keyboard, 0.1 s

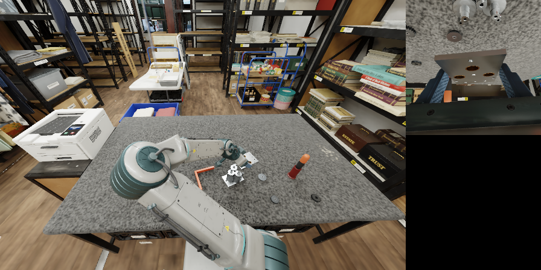R 220 575 456, 60 74 29, -43 0 90, 75. Base. Camera 765, 0 66 75, 100 0 0

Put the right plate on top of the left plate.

> a11 f10 s1 x10
